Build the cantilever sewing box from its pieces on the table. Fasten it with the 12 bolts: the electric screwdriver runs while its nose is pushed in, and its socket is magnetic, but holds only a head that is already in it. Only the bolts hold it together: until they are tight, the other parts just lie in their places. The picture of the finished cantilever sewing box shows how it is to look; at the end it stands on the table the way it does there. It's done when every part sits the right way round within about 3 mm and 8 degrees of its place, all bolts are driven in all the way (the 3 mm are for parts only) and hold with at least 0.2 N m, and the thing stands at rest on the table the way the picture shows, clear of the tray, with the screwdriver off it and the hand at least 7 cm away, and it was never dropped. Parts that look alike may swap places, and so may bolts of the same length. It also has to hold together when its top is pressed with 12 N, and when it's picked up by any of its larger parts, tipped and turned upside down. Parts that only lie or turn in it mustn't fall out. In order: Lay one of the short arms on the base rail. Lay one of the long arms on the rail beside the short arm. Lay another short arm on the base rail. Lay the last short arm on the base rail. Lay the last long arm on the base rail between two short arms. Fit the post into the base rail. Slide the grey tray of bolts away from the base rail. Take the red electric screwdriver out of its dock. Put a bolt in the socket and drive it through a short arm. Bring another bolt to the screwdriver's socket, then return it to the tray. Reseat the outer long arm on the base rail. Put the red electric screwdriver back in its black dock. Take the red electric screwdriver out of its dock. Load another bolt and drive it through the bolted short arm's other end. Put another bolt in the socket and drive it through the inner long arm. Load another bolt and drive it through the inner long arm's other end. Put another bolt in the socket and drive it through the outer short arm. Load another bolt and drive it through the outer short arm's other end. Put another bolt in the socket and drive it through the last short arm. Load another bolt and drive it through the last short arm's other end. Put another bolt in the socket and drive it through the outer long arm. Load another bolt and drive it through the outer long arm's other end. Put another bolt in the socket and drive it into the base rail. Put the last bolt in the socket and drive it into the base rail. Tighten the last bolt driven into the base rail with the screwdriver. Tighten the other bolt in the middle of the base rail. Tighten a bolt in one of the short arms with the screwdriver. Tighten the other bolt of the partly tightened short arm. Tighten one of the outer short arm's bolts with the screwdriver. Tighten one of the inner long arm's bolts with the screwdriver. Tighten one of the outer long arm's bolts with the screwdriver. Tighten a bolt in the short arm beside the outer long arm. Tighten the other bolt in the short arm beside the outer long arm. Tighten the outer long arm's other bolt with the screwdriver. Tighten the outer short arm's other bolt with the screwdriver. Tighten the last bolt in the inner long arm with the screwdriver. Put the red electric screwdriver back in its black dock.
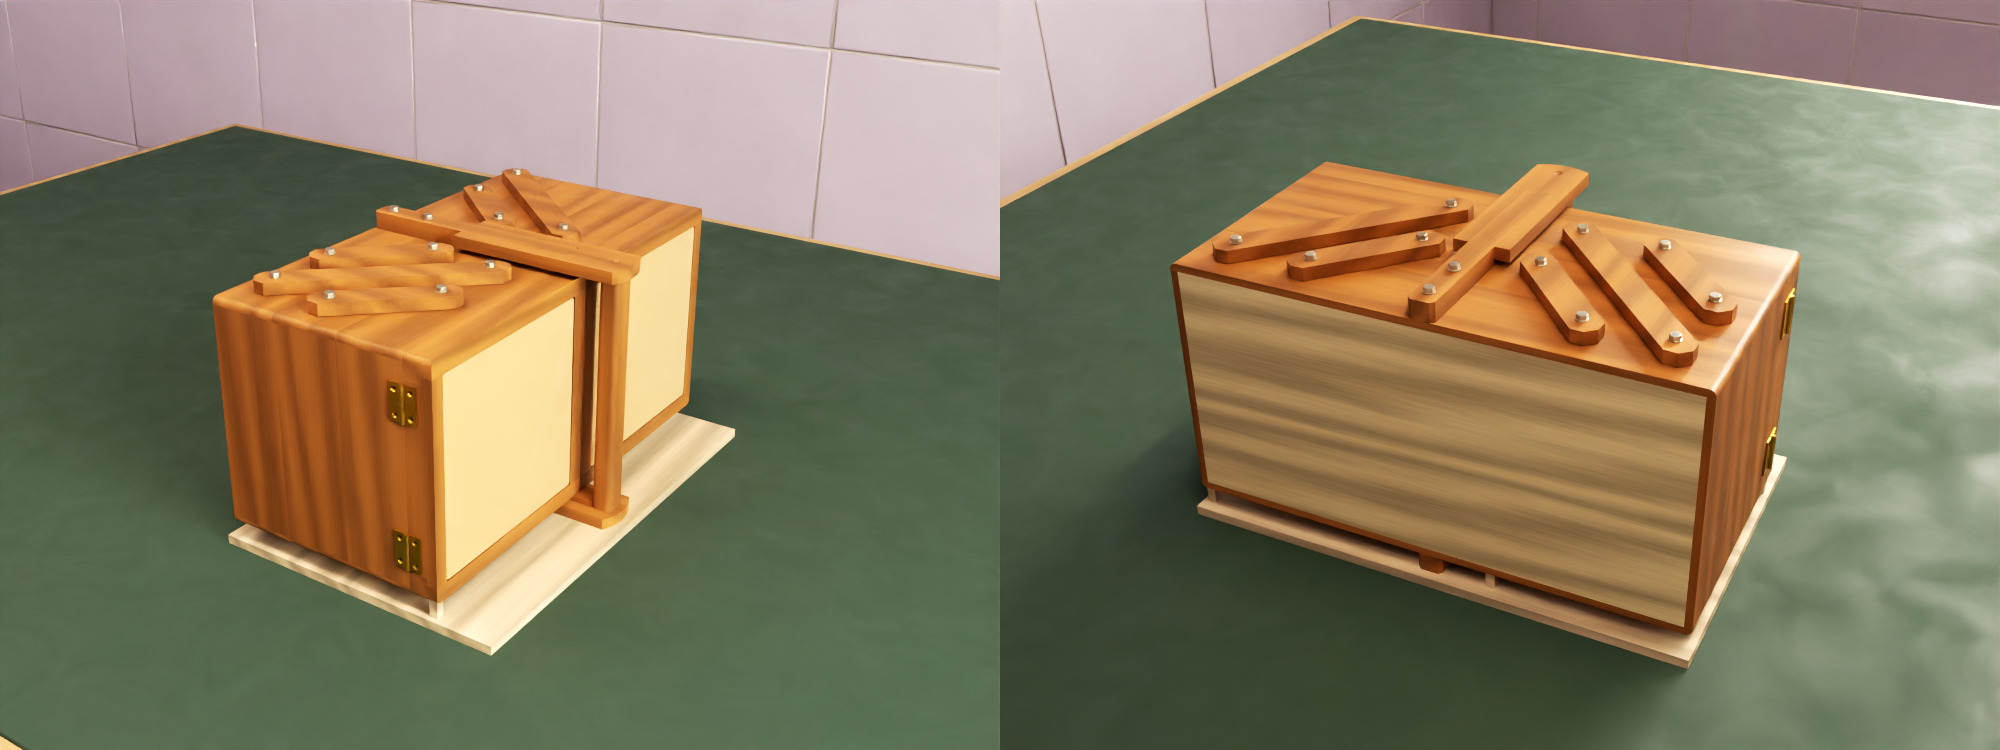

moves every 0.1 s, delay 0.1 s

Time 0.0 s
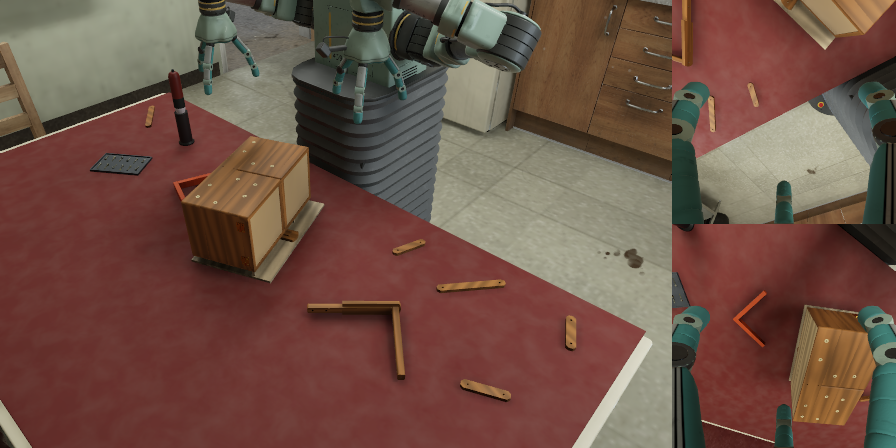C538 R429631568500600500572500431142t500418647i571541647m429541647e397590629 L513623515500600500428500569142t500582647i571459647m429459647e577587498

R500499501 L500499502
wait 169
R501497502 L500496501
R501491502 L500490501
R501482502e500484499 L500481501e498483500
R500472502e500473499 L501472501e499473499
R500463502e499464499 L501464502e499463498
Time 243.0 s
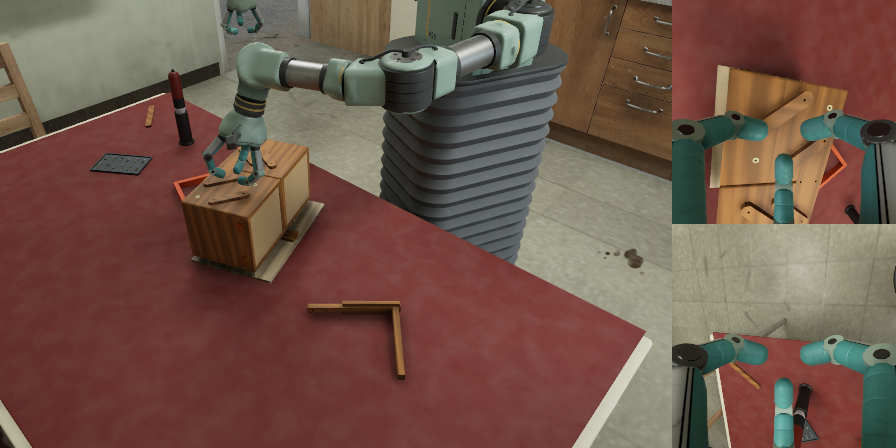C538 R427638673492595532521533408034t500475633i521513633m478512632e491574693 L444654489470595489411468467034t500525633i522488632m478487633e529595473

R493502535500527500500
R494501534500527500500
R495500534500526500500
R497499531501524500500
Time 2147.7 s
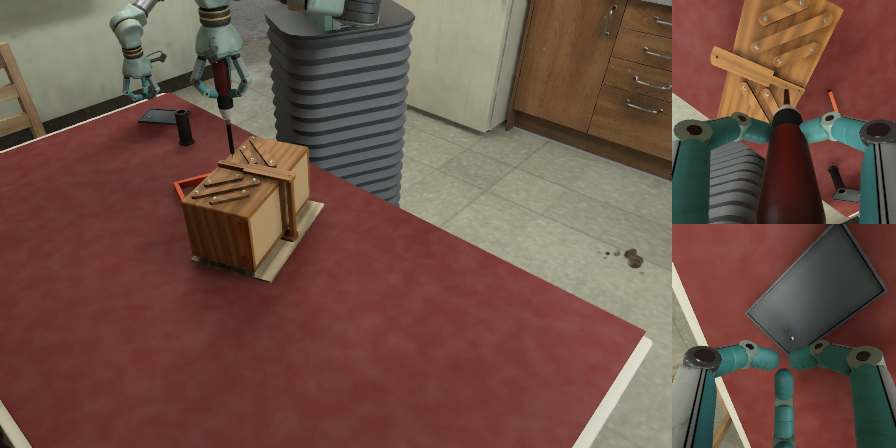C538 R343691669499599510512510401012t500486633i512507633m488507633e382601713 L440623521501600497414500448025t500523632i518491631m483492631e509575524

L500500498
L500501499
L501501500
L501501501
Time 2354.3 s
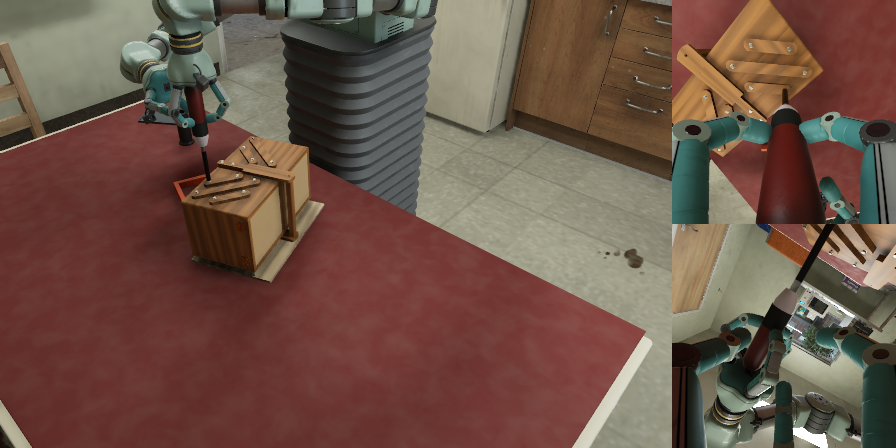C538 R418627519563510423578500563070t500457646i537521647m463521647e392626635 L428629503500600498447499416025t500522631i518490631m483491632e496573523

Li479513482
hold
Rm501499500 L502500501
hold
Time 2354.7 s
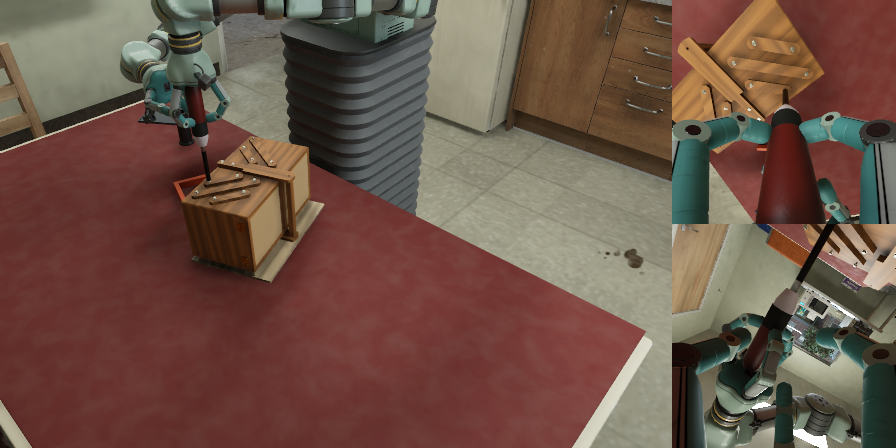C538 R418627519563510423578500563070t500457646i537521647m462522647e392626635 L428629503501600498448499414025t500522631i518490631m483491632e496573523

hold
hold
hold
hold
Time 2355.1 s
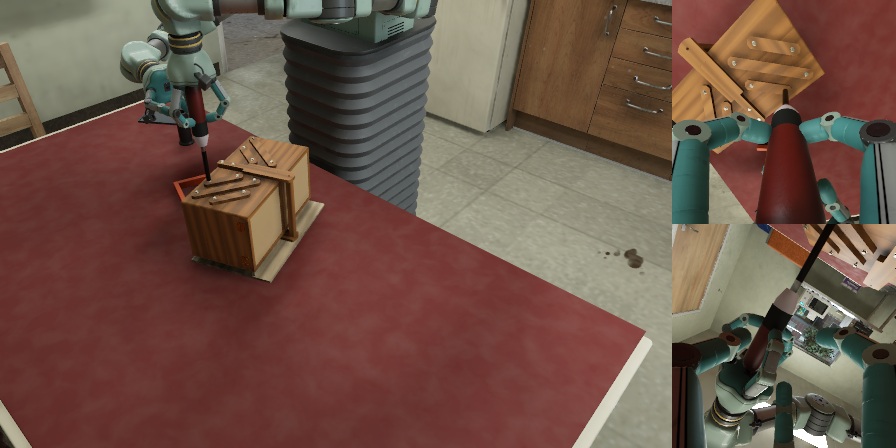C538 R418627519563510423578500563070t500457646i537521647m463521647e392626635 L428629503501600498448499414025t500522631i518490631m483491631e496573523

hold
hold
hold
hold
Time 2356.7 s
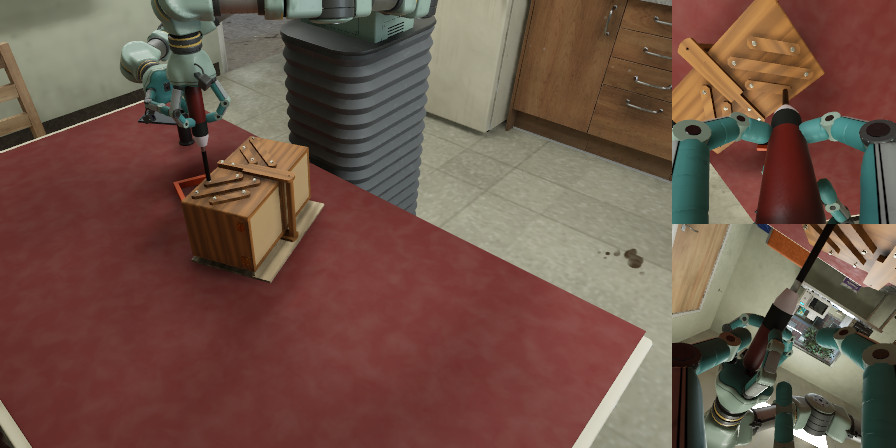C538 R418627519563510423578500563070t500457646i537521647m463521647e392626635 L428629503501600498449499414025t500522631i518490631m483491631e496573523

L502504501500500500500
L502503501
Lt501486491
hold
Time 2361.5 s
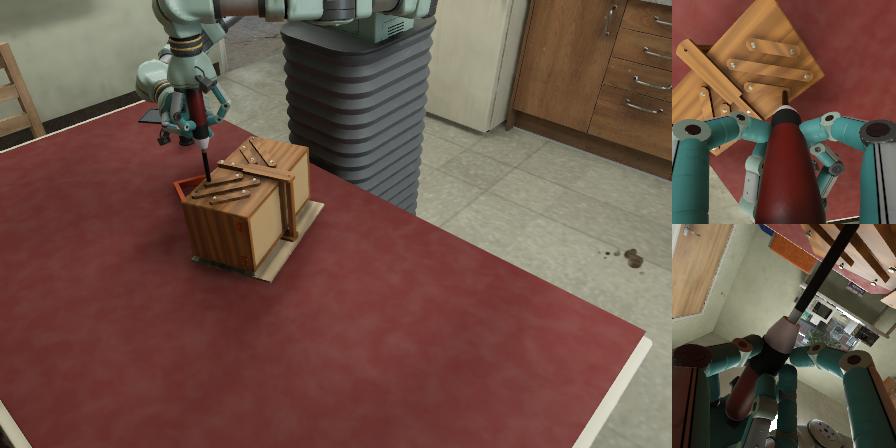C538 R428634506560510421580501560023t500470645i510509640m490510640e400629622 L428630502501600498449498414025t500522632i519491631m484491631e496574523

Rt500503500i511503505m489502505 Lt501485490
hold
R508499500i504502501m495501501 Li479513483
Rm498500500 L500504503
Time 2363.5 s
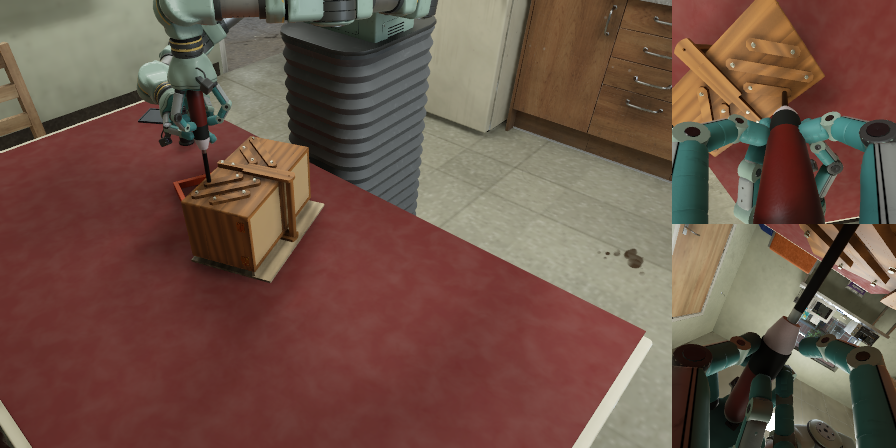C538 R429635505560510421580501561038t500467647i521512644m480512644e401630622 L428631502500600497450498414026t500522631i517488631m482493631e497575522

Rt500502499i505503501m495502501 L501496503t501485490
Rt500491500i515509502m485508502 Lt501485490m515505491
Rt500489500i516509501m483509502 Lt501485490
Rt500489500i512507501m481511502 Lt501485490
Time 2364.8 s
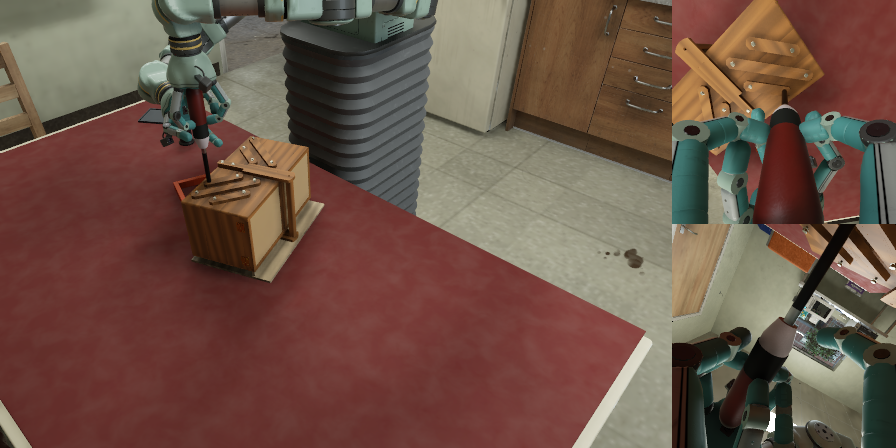C538 R430634505561510421579500561070t500457647i537521646m462521647e401629622 L428630502500600498449498414026t500523632i518489631m483492631e497574523

hold
hold
Lt501485489
hold
hold
Lm514503491
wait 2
Lm514503492
Li482517484
hold
Li481517483
Li482516484
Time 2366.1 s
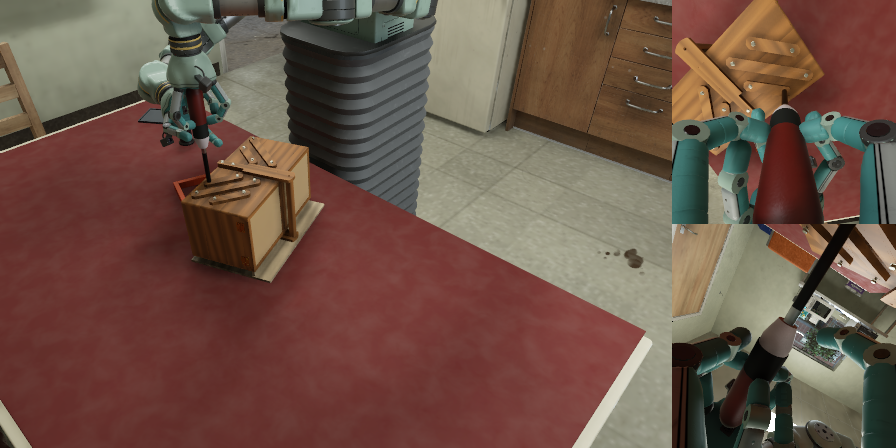C538 R430635505561510421579500561070t500457647i537521646m462521647e401629622 L428630502500600498449498414026t500523632i519490632m484491631e497574523

Lt501485489
Lt501485489
Lt501485489
Lt501485489
Lt501485489
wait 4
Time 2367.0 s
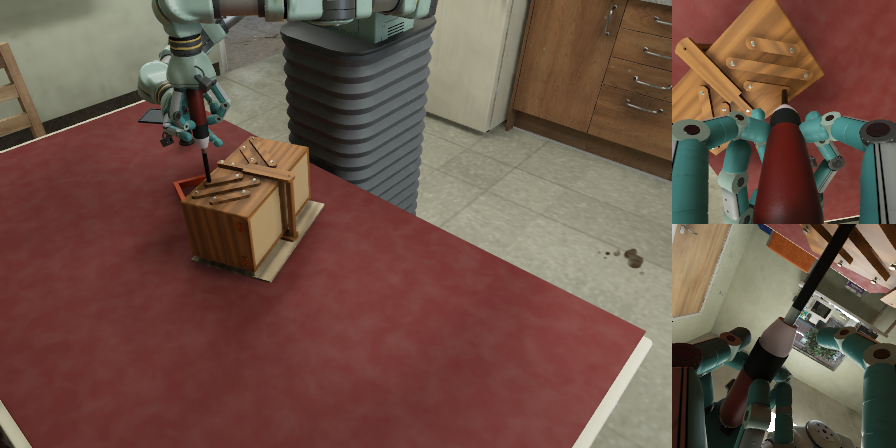C538 R430635505561510421579500561070t500457647i537521646m462521647e401629622 L428630502500600498449498414026t500523632i519490632m484491631e497574523

hold
hold
hold
hold
hold
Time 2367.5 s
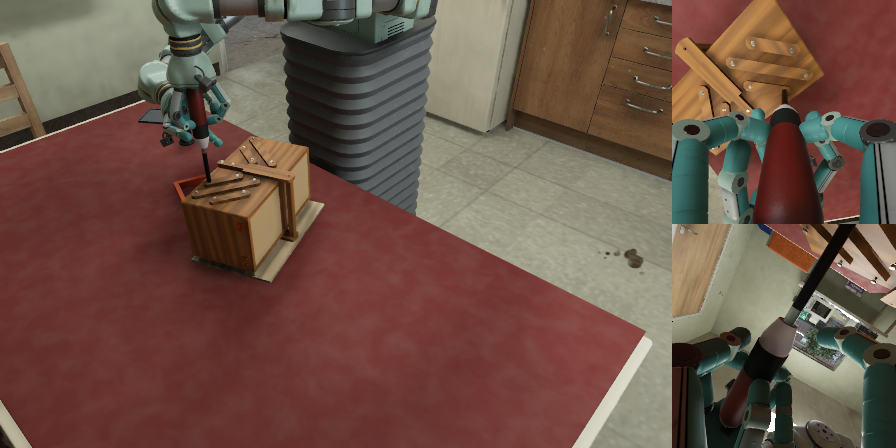C538 R430635505561510421579500561070t500457647i537521646m462521647e401629622 L428630502500600498449498414026t500523632i519490632m484491631e497574523

hold
hold
hold
hold
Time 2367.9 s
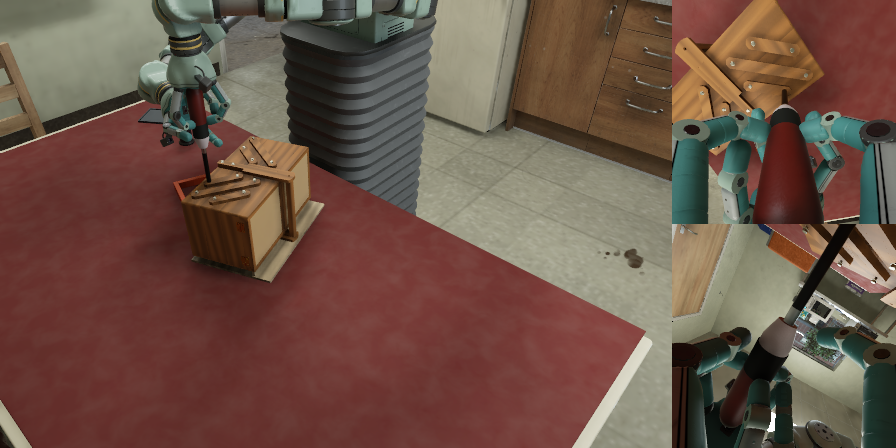C538 R430635505561510421579500561070t500457647i537521646m462521647e401629622 L428630502500600498449498414026t500523632i519490632m484491631e497574523

Lm513503493
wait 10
Li481516483
hold
hold
hold
hold
hold
Lt501484489
hold
R501498502
R497495507 L502497502
R492492514 L502495502m512504493
R484486523 L502491502
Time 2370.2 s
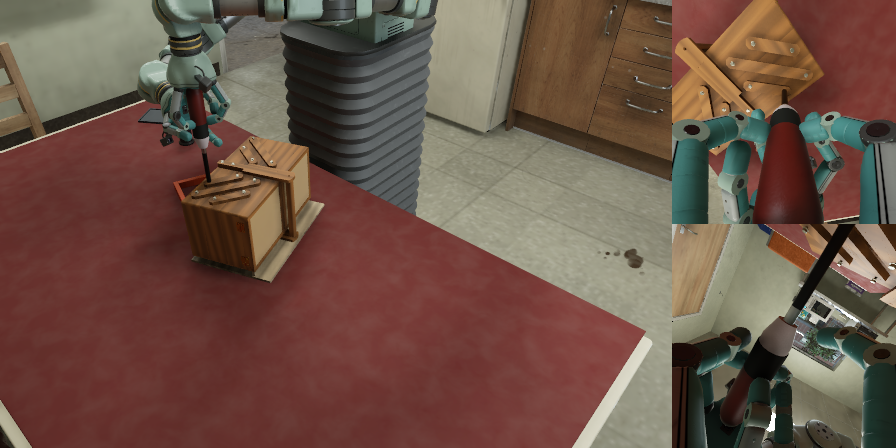C538 R430634505561510421579500561070t500457647i537521646m462521647e401629622 L428630502500600498449498414026t500522632i519490632m484491631e497574523

R478481531 L502487502
R479479532 L505482501i480517481
R485480529 L510480498t501484488
R504485514 L522486492i480516482e513498492
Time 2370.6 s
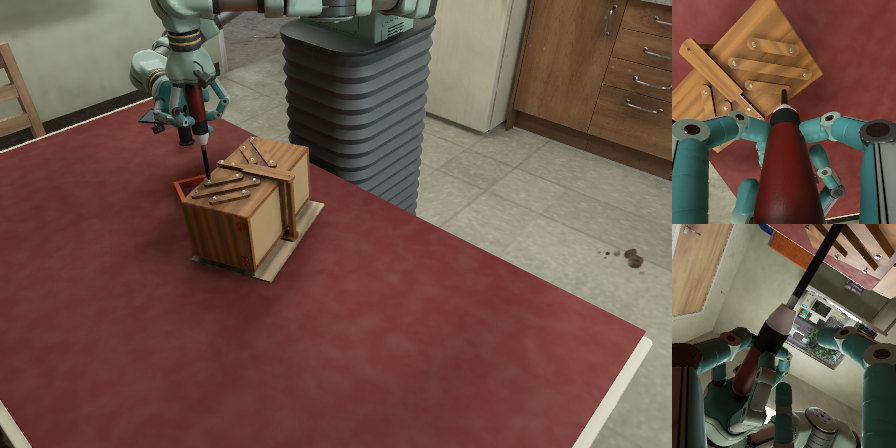C538 R424630513561510421579500561070t500457647i537521646m462521647e395628629 L428627502501600498449498414026t500522632i519490632m484491631e497572523

R522490498 L535491485500501500500t501484488i481516482
R538494485 L545496480
R546496479 L549498478499502499500i480516482
R542497481501499501500 L544498481
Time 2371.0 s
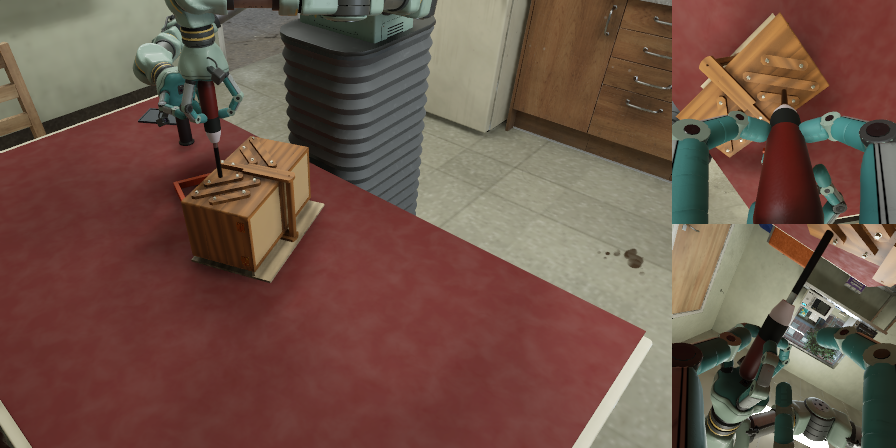C538 R428627513561510421579500561070t500457647i537521646m462521647e394626631 L437625498501600498448498414026t500522632i519490632m484491631e504571519

R534498486 L535498486
R521498492 L522498492
R511498497500500500500
hold
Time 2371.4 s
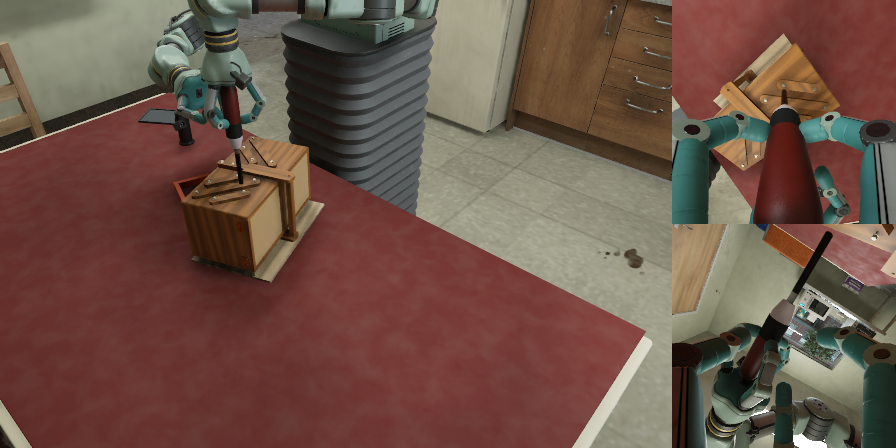C538 R438627508562511422579500562070t500457647i537521646m462521647e397625625 L447625493501600497447498415026t500522632i519490632m484491631e515571513

L502497501
hold
Lt501484488
Lt501484488
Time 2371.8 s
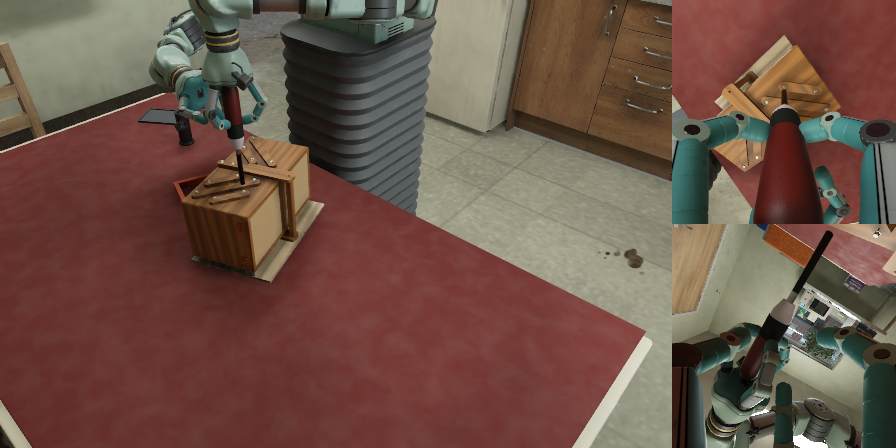C538 R439627508562511422579500562070t500457647i537521646m462521647e397625625 L448625492502600497447498415026t500522632i519490632m484491631e516571513

Lt501484488
Lt501484488
Lt501484488
Lt501484488
Lt501484488
Lt501484488
Lt501484488
Lt501484488
Lt501484488
Lt501484488
Lt501484488
Lt501484488
Lt501484488
Lt501484488m511505493
Lt501484488
Lt501484488i480515481
Lt501484488
Lt501484488
Lt501484488
Lt501484488
Lt501484488
Lt501484488
Lt501484488
Lt501484488
L501498502500498500500t501484488
L501500501500487501500t501484488
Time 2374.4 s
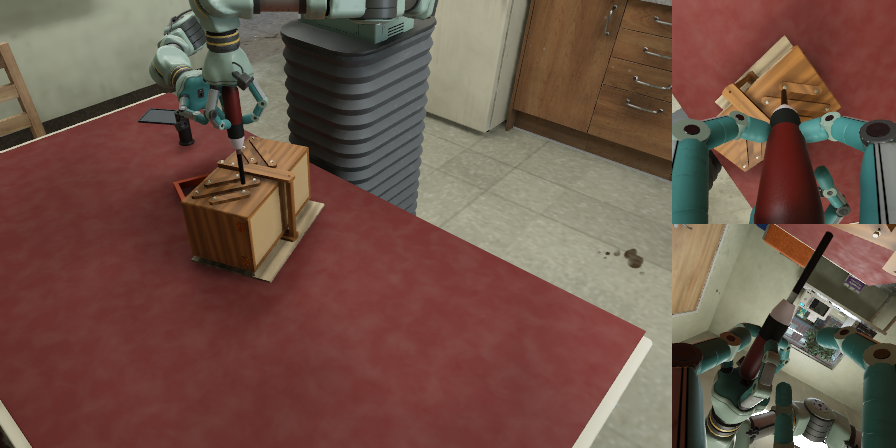C538 R439627508562511422579500562070t500457647i537521646m462521647e397625625 L448625492502600497447498415026t500522632i519490632m484491631e516571513

L501502500500474501500t501484488
L501503499499461501500t501484488
L501504499499453500500t501484488
L501504499499453500500t501484488
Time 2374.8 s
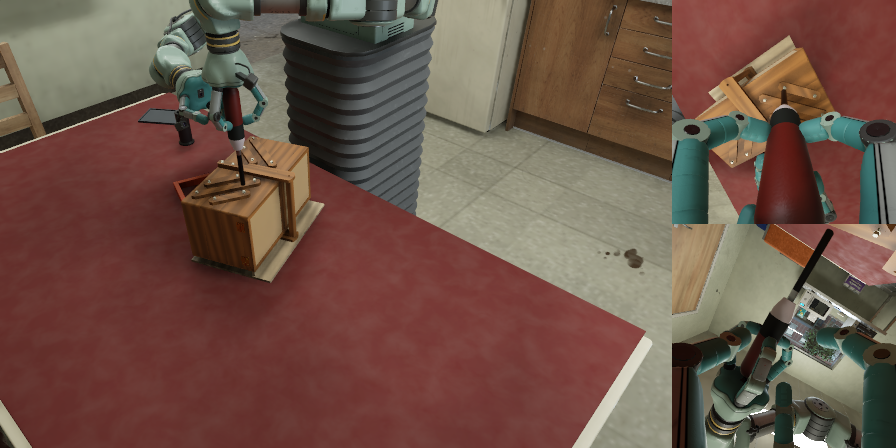C538 R439627508562511422579500562070t500457647i537521646m462521647e397625625 L448626492501600497465498407026t500522632i519490632m484491631e516572513

L500504500500460500500t501484488
L500504501500476500500t501484488m511505494
L501504501500495500500t501484488
L502503502500520500500t501484488
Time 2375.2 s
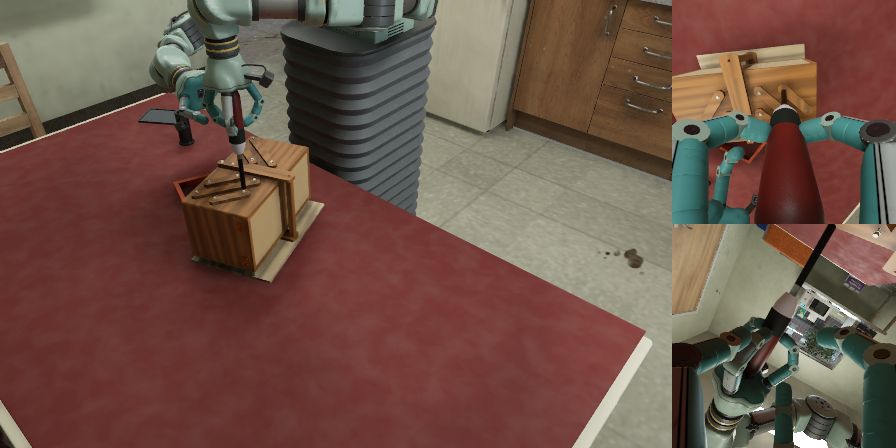C538 R439627508562511422579500562070t500457647i537521646m462521647e397625625 L448628491503600498507498400026t500522632i519490632m484491631e515574513

L502501503500543500500t501484488
L503500503500559500500t501484488
L503499503500567500500t501484488
L503499502500570500500t501484488i480515482
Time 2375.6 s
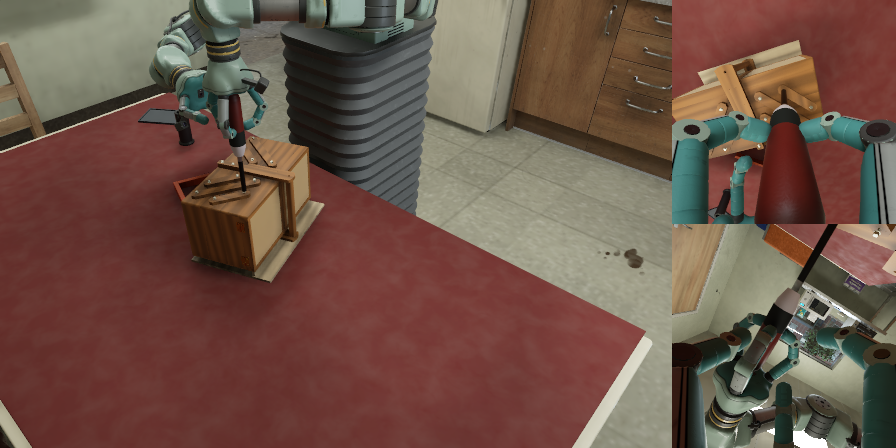C538 R439627508562511422579500562070t500457647i537521646m462521647e397625625 L448629491502600497478498403026t500522632i519490632m484491631e515574512

L503499501500569500500t501484488
L502500501500563501500t501484488
L502500501500550500500t501484488
Rm502494500 L501500502500516501500t501484488
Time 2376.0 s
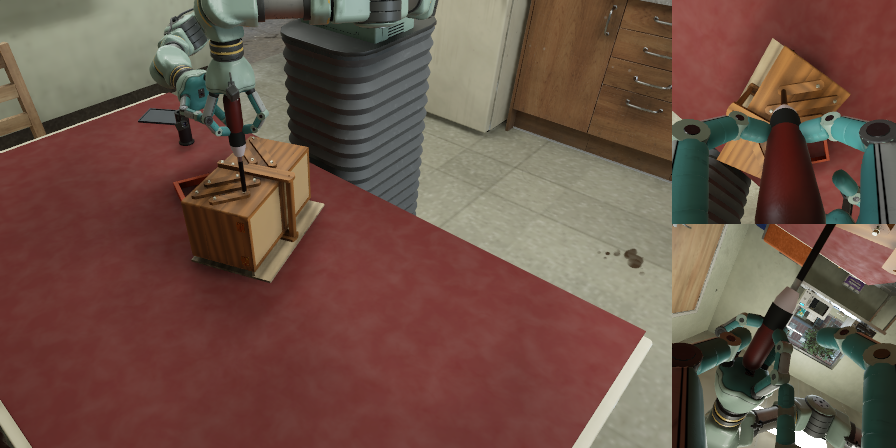C538 R439627508562511422578500562073t500457647i537521646m461526647e397625624 L448629491500600497420498440026t500522632i519490631m484491631e518572512

Rm502498500 L500500502500481500500t501484488
L499500502500455500500t501484488
L499500502500445500500t501484488e490510501
Rm499502500 L499500503500455500500t501484488i481515483m511506494
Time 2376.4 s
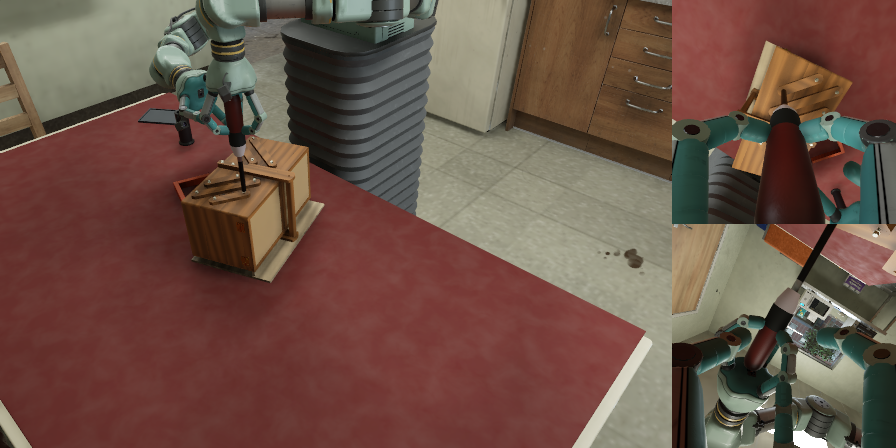C538 R438626508561511422579500562068t500457647i537521646m464519646e397625625 L449629491499600497423497437026t500522632i519490632m484491631e518572512

Lt501484488
Lt501484488
L500499501500494500500t501484488i479515481
Lt501484488
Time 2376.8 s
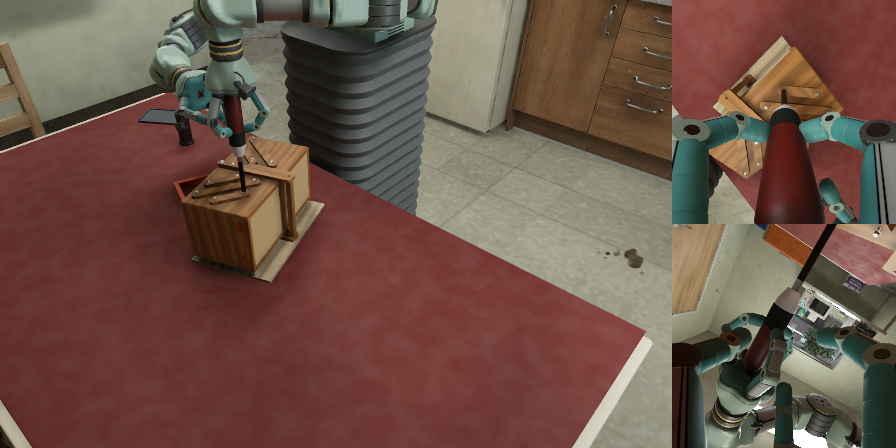C538 R439627508562511422579500562070t500457647i537521646m463522646e397625624 L448629492500600497445497416026t500522632i519490632m484491632e517573512

Lt501484488
L501499502t501484488i480515482
Lt501484488
L501499502t501484488
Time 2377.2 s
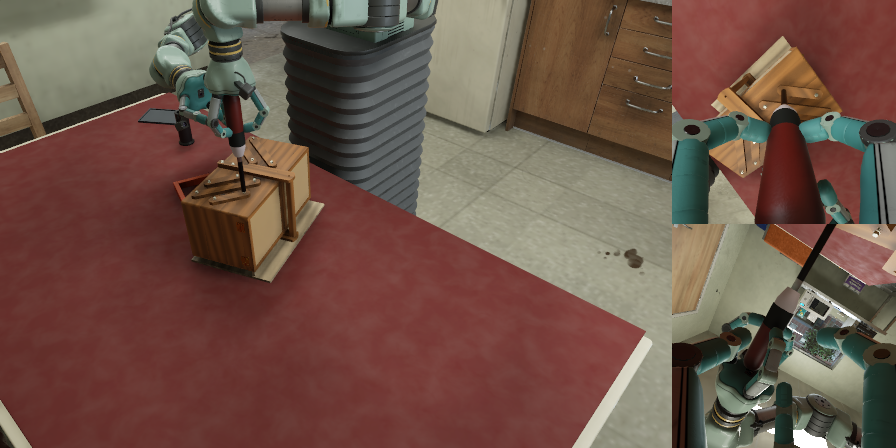C538 R439627508562511422579500562070t500457647i537521646m463522646e397625624 L448629491500600497447497415026t500522632i519490631m484491632e517573512

Lt501484488
Lt501484488i479515481
Lt501484488
Lt501484488m512506493
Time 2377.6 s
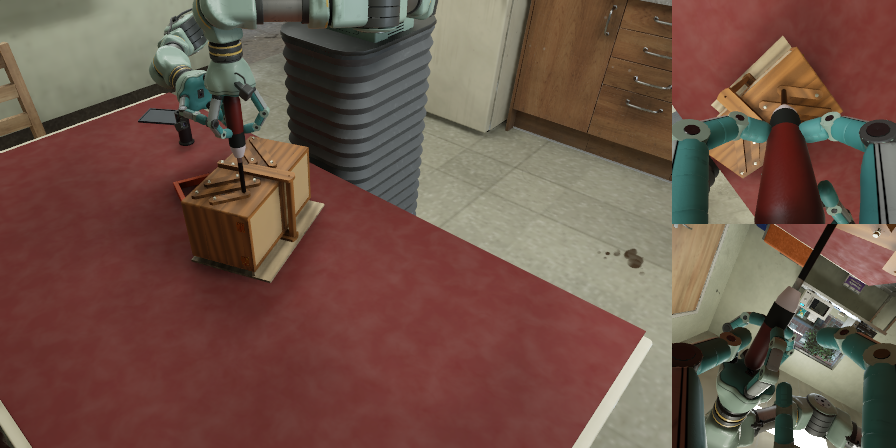C538 R439627508562511422579500562070t500457647i537521646m463522646e397625625 L448629491500600497447497415026t500522632i519490632m484491632e517574512

Lt501484488
Lt501484488
Lt501484488
Lt501484488
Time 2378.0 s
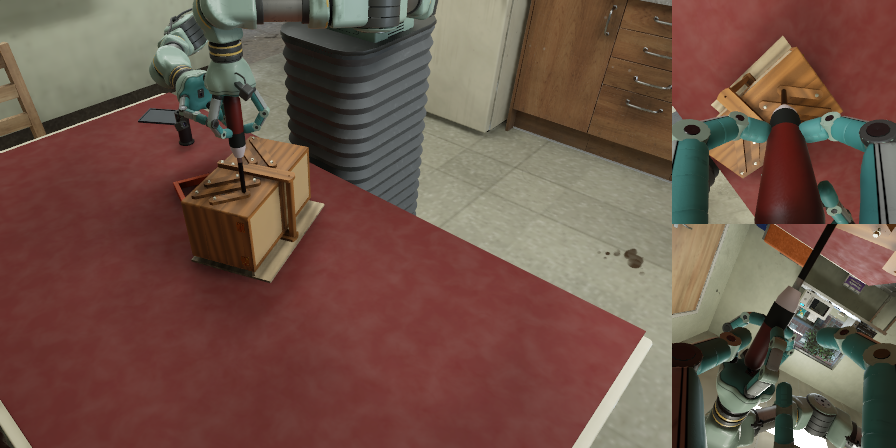C538 R439627508562511422579500562070t500457647i537521646m463522646e397625625 L448629491500600497447497415026t500522632i519490632m483491632e517574511

Lt501484488
Lt501484488
Lt501484488
Lt501484488
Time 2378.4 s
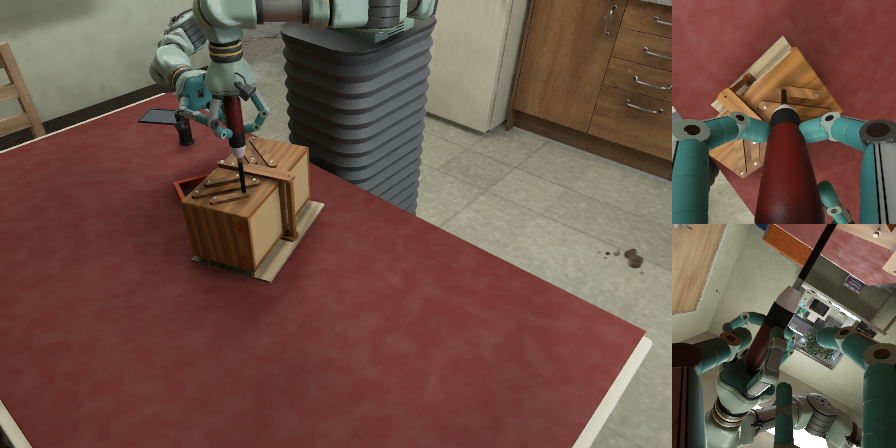C538 R439627508562511422579500562070t500457647i537521646m463522646e397625625 L448629491500600497447497415026t500522632i519490632m483491632e517574512

Lt501484488
Lt501484488
Lt501484488
L501498502t501484488
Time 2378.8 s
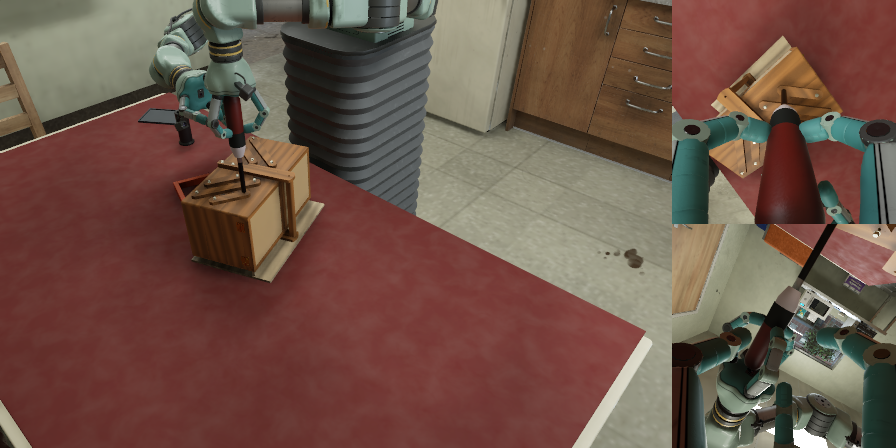C538 R439627508562511422579500562070t500457647i537521646m463522646e397625625 L448629491500600497447497415026t500522632i519490632m483491632e517574512

L501499502t501484488
L501501502t501484488
L501503502t501484488i480515482
Lt501484488
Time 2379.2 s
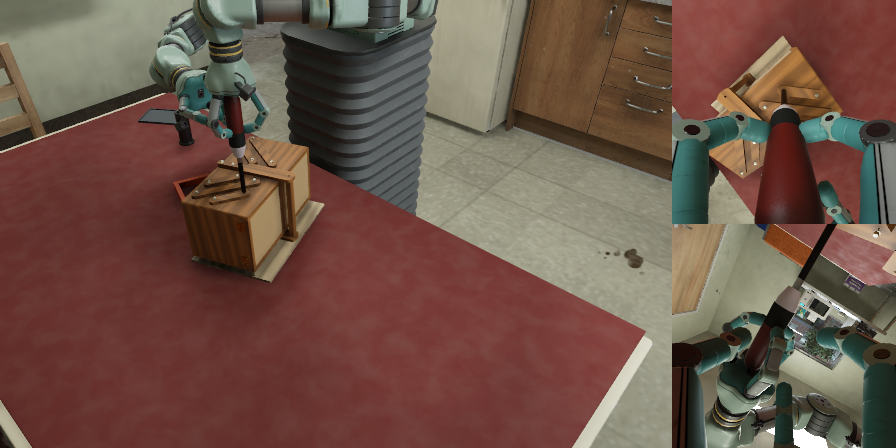C538 R439627508562511422579500562070t500457647i537521646m463522646e397625625 L448629492500600497447497415026t500522632i519490632m483491632e517574511

Lt501484488
L501503501t501484488
Lt501484488
L501502501t501484488
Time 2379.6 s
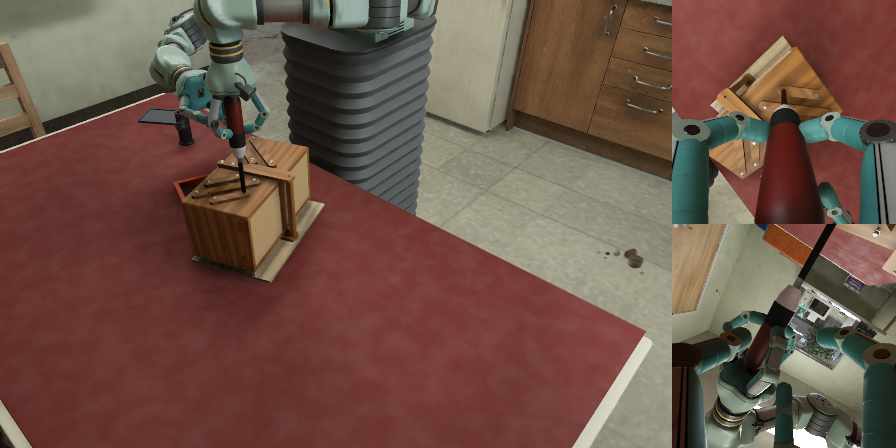C538 R439627508561511422579500562070t500457647i537521646m463522646e397625624 L448630492500600496447497415026t500522632i519490631m484491632e517574511

L501501502t501484488
L501499502t501484488
L501498502t501484488
L501498502t501484488
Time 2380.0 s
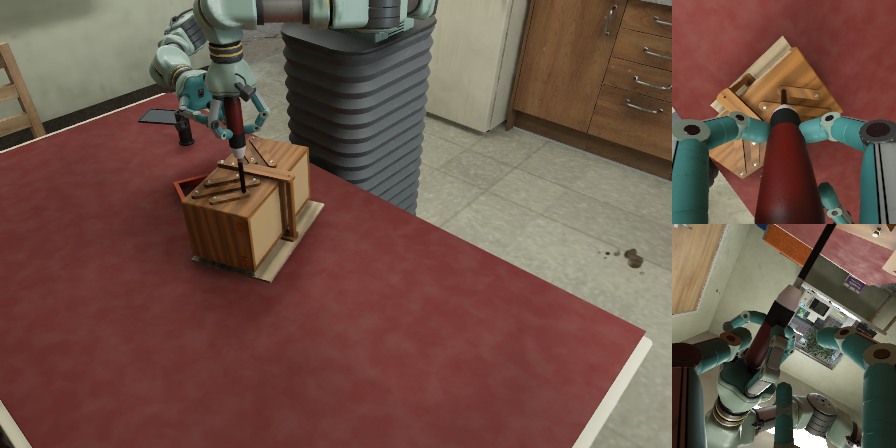C538 R439627508561511422579500562070t500457647i537521646m463522646e397625624 L448630492500600496447497415026t500522632i519490631m484491632e517574511

Lt501484488
Lt501484488
Lt501484488
Lt501484488
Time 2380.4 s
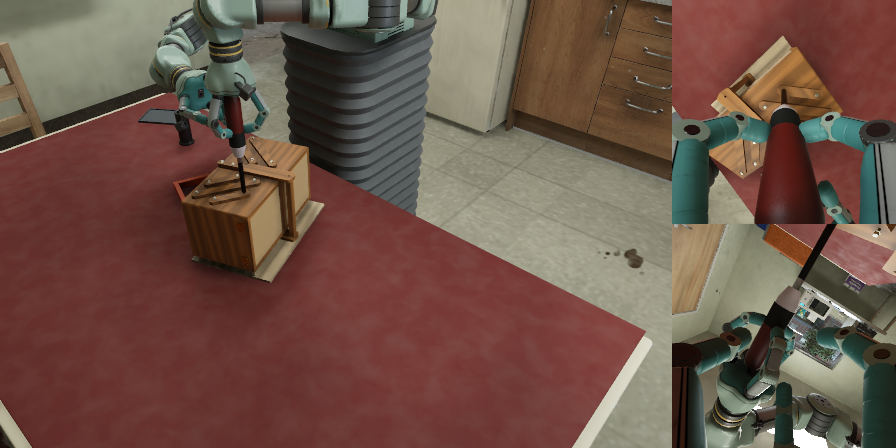C538 R439627508562511422579500562070t500457647i537521646m463522646e397625624 L448629492500600496447497415026t500522632i519490632m484491632e517574512

L501499501t501484488
Lt501484488
Lt501484488
Lt501484488
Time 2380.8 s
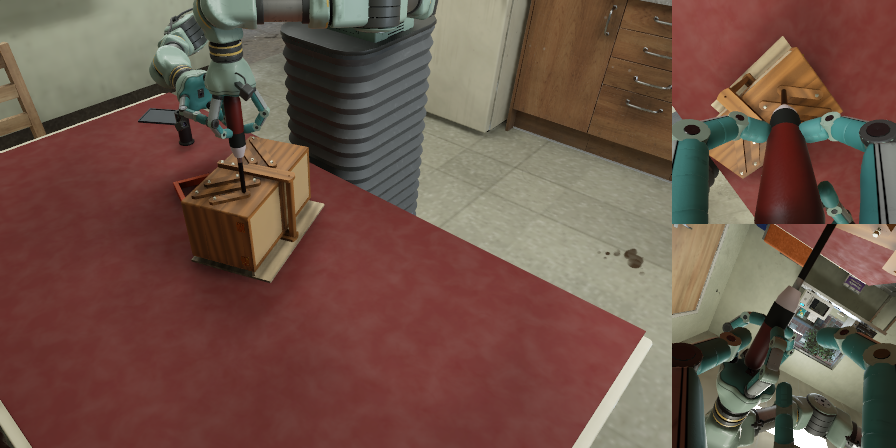C538 R439627508562511422579500562070t500457647i537521646m463522646e397625625 L448629492500600497447497415026t500522632i519490632m484491632e517574511

Lt501484488
Lt501484488
Lt501484488
Lt501484488
Lt501484488
Lt501484488
Lt501484488
Lt501484488
Lt501484488
Lt501484488
Lt501484488
Lt501484488
Lt501484488
Lt501484488
Lt501484488
Lt501484488
R502499500 Lt501484488
R506501496 Lt501484488
R511504491 Lt501484488
R517509483499501500500 L501501502t501484488
